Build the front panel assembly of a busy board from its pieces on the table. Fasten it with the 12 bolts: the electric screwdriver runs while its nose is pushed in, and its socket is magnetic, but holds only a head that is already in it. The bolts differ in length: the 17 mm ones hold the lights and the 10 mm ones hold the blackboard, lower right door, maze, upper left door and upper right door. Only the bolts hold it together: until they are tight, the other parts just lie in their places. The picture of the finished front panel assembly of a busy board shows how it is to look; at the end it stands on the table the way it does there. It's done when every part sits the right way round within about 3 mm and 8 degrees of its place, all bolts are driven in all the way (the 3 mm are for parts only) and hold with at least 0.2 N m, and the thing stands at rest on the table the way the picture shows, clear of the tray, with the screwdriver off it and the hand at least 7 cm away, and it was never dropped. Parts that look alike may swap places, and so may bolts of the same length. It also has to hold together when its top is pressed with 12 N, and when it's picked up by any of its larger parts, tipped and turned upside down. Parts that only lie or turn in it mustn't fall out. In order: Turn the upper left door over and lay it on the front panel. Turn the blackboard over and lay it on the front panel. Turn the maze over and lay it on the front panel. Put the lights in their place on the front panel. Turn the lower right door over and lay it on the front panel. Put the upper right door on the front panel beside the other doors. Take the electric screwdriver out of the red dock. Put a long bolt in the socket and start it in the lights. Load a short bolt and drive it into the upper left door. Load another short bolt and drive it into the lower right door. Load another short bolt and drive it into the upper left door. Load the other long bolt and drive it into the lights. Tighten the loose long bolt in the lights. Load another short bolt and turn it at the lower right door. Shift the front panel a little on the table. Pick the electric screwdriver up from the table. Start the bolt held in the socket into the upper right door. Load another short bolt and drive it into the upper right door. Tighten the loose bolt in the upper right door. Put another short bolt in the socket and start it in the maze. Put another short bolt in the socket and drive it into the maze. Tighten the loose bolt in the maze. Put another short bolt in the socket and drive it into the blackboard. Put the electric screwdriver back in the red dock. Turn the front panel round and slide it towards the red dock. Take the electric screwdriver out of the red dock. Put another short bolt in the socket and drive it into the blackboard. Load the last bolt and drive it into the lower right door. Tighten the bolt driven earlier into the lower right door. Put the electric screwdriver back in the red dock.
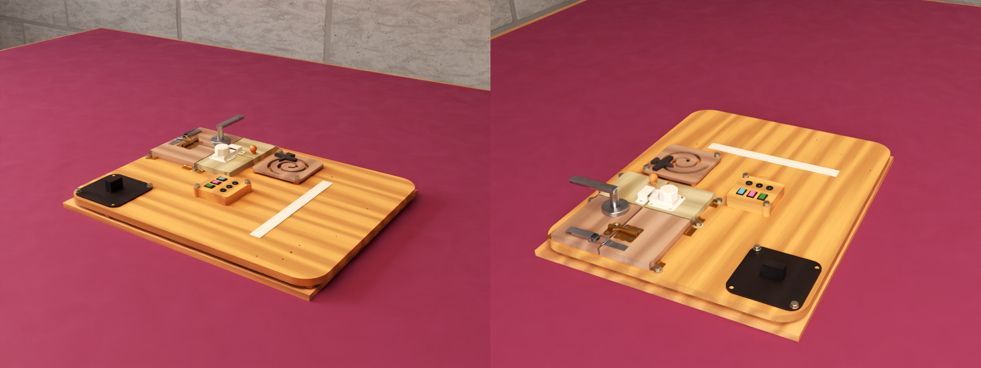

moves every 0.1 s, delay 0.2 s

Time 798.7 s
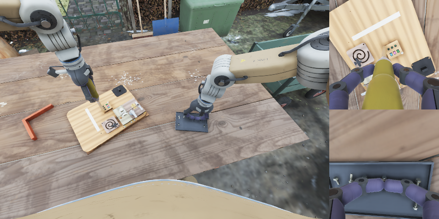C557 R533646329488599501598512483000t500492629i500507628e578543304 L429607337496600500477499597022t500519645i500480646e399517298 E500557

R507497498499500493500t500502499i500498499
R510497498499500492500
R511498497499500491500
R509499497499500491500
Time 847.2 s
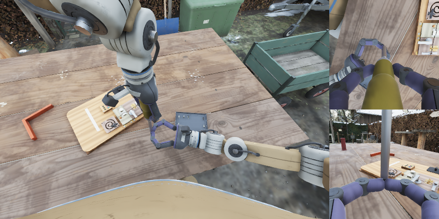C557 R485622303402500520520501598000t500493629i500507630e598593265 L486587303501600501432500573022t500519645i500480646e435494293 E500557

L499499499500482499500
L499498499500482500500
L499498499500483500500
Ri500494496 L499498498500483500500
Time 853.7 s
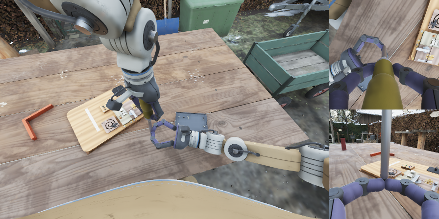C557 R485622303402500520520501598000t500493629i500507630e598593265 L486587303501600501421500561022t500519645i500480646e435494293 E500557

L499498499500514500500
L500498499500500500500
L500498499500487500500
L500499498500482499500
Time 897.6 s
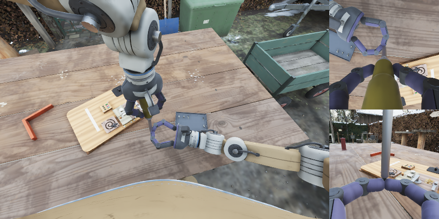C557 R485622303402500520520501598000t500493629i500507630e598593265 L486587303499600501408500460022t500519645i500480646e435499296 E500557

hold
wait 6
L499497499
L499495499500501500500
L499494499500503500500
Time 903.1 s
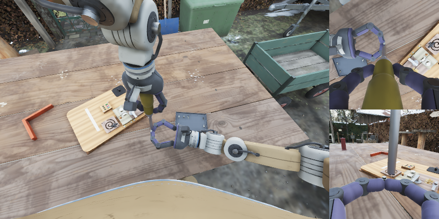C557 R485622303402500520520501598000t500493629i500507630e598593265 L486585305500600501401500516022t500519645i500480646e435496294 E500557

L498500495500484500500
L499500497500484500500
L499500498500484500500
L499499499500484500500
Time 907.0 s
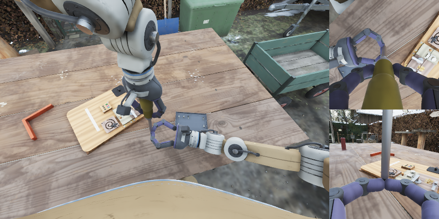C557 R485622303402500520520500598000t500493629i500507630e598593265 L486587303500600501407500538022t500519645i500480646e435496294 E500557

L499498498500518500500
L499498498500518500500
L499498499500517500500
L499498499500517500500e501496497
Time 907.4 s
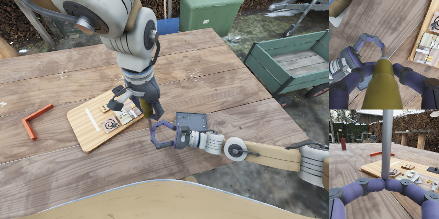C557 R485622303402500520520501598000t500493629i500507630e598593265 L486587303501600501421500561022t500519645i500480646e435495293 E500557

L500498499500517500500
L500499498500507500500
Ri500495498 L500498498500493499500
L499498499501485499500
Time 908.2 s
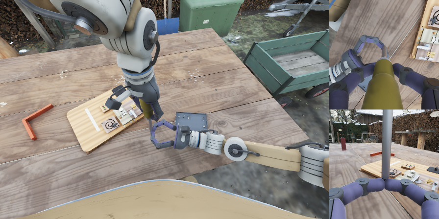C557 R485622303402500520520501598000t500493629i500507630e598593265 L486587303501600501422500563022t500519645i500480646e435494293 E500557

L499499499500482500500
L499499499500482500500
Ri500494497 L499498499500483500500e500500501
L498498498500483500500
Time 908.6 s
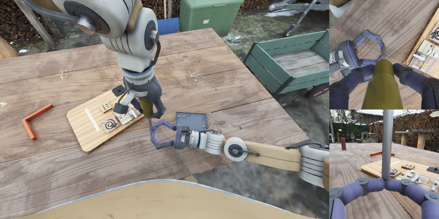C557 R485622303402500520520501598000t500493629i500507630e598593265 L486587303500600501408500539022t500519645i500480646e435496294 E500557

L498498498500482500500
L499499498500482500500
L500499499500483500500
L500499499500482500500
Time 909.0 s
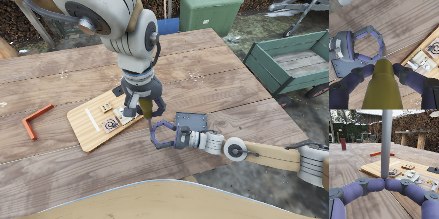C557 R485622303402500520520500598000t500493629i500507630e598593265 L485587303500600501401500514022t500519645i500480646e435497295 E500557

L500498499500482500500
L499498499501483500500
L499498499501482500500
L499498499500482500500e500501500
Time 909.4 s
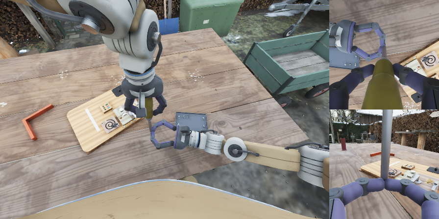C557 R485622303402500520520501598000t500493629i500507630e598593265 L486587303499600501401499487022t500519645i500480646e435498295 E500557

L499498499500483500500
L499498499500488500500
hold
L499498498
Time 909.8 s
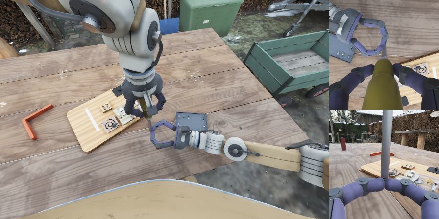C557 R485622303402500520520501598000t500493629i500507630e598593265 L485587303499600501407499462022t500519645i500480646e435499296 E500557

L499497498
hold
L499497499
L499497499
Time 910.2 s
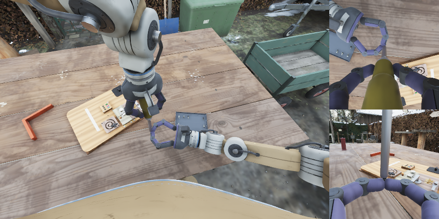C557 R485622303402500520520500598000t500493629i500507630e598593265 L485586303499600501408499460022t500519645i500480646e435499296 E500557

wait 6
L500499500
hold
L500499499
hold
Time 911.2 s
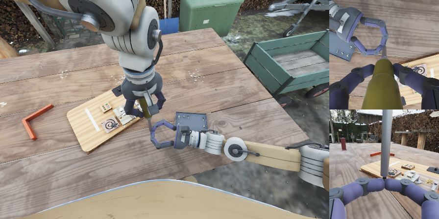C557 R485622303402500520520501598000t500493629i500507630e598593265 L485586303499600501408499460022t500519645i500480646e435499296 E500557

L499498497
hold
L498498499
L498498500
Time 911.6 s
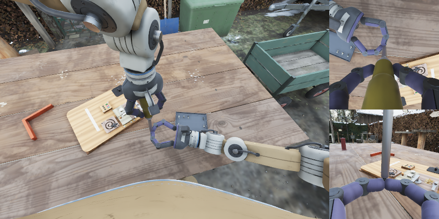C557 R485622303402500520520501598000t500493629i500507630e598593265 L486586303499600501408499461022t500519645i500480646e436499296 E500557

L498499500
L499499500
L500498499
L500498498
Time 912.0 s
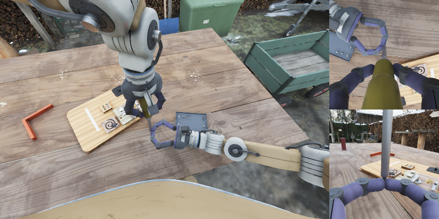C557 R485622303402500520520501598000t500493629i500507630e598593265 L485587303499600501408499461022t500519645i500480646e435499296 E500557

hold
hold
hold
hold
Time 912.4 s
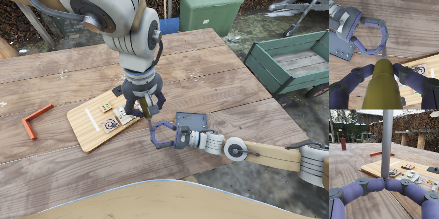C557 R485622303402500520520501598000t500493629i500507630e598593265 L485587303499600501408499461022t500519645i500480646e435499296 E500557

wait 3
L500499499
hold
hold
L499498498
hold
hold
L498499499
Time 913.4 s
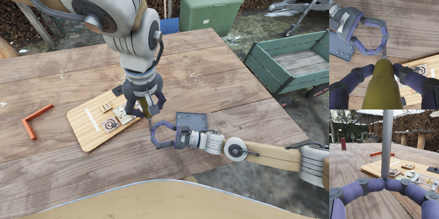C557 R485622303402500520520501598000t500493629i500507630e598593265 L486587303499600501408499460022t500519645i500480646e436499296 E500557

hold
L499498499
hold
hold
hold
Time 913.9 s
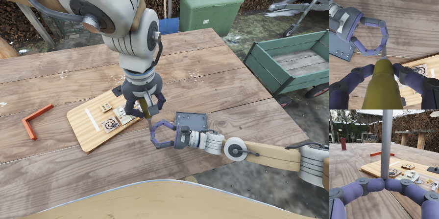C557 R485622303402500520520501598000t500493629i500507630e598593265 L485587303499600501408499460022t500519645i500480646e435499296 E500557

hold
L499499499501506500500
L499499499501514500500
L499498499500517500500
Ri500495497 L499498499500518500500
L499498499500518500500
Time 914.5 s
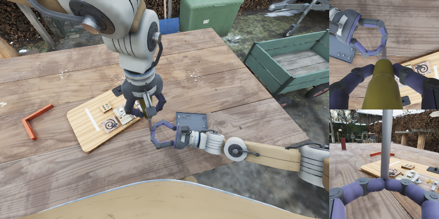C557 R485622303402500520520501598000t500493629i500507630e598593265 L485587303499600502405500470022t500519645i500480646e435499296 E500557

L499499499500518500500e500496498
L499499499501518500500
L500498498501518500500
L500498499500518500500
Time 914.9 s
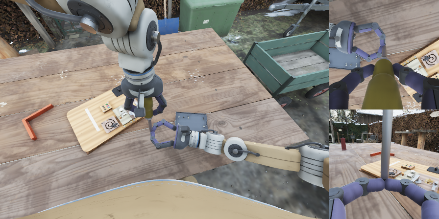C557 R485622303402500520520501598000t500493629i500507630e598593265 L485587303500600501400500496022t500519645i500480646e435498295 E500557

L499499499500517500500
L499499499500517500500
L499498499500518500500
L499498499501518500500
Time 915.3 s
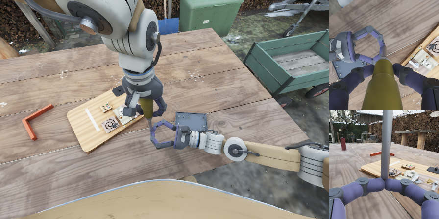C557 R485622303402500520520501598000t500493629i500507630e598593265 L486587303500600501403500523022t500519645i500480646e435497295 E500557

L499499499501518500500
L499499499500518500500e500496497
L499499499500518500500
L499498499500518500500
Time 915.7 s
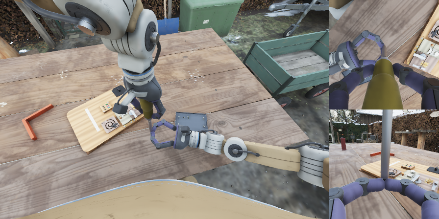C557 R485622303402500520520501598000t500493629i500507630e598593265 L486587303500600501411499545022t500519645i500480646e435496294 E500557

L499498498500517499500
L499499498501517499500
L499499499501516500500
L500498499500505500500
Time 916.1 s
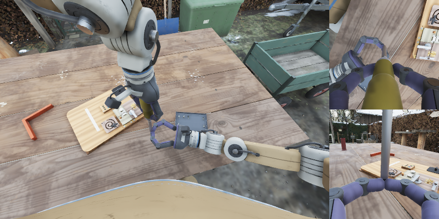C557 R485622303402500520520501598000t500493629i500507630e598593265 L486587303501600501426500567022t500519645i500480646e435494293 E500557

L500498499500491500500
L500499499500483500500
L500499499500481500500
L499499499500482500500
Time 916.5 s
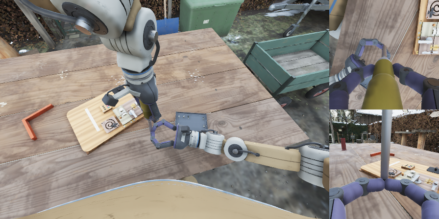C557 R485622303402500520520501598000t500493629i500507630e598593265 L486587303501600501433500574022t500519645i500480646e435494293 E500557

L499499499501482499500e499501501
L499498499501482499500
L499498499500482500500
L499499500500483500500
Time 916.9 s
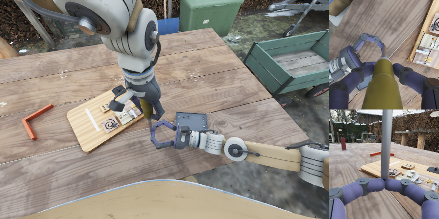C557 R485622303402500520520501598000t500493629i500507630e598593265 L486587303500600501416500553022t500519645i500480646e435495294 E500557

L499499499500482500500
L499498499500482500500
Rt500505496i500494497 L499498498501482500500
L499498498501482500500
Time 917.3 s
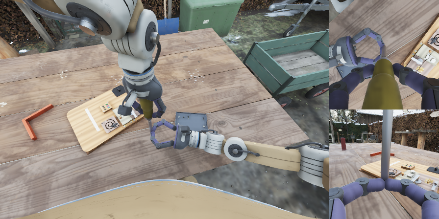C557 R485622303402500520520501598000t500493629i500507630e598593265 L486587303500600501405500532022t500519645i500480646e435496294 E500557

L499498499500483500500
L500498499500483499500
L500498499500482500500e501500500
L499498499500483500500
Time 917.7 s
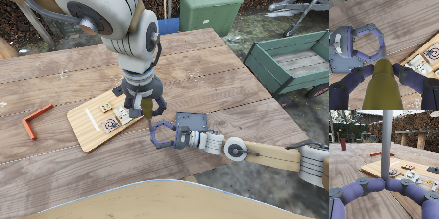C557 R485622303402500519519500598000t500493629i500507630e598593265 L485587303499600501400499503022t500519645i500480646e435498295 E500557

L499498499501482500500
L499498499501482500500
Rt500505497 L499498499500483500500
L499498499500489500500
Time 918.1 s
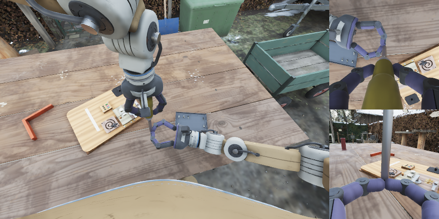C557 R485622303402500520520500598000t500493629i500507630e598593265 L485587303499600502403500476022t500519645i500480646e435498296 E500557

Rt500503500i500492496
L499497498
Rt500503499
Rt500502499i500495497 L499497499
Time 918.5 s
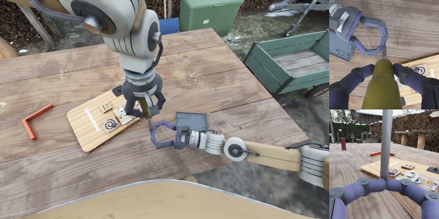C557 R485622303402500520520501598000t500495628i500507630e598593265 L485587303499600501408499460022t500519645i500480646e435499296 E500557

L500497499
L500497499
L499498499
Rt500503499i500494497
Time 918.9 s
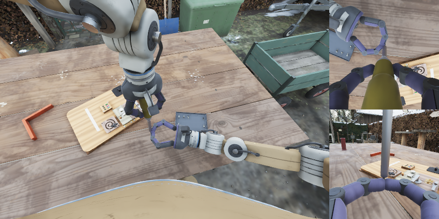C557 R485622303402500519519501598000t500495629i500505630e598593265 L485587303498600501408499460022t500519645i500480646e435499296 E500557

Rt500503498i500493496
Rt500504498
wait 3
Rt500503498
Rt500499500i500498498
R500499499t500493501i500505500
Rt500491501i500509500
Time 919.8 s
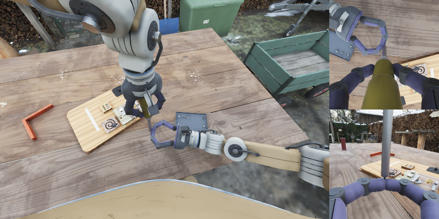C557 R485622303402500520520501598000t500495629i500505630e598593265 L485587303498600501408499460022t500519645i500480646e435499296 E500557

hold
L499497498
L499495498
L499492499
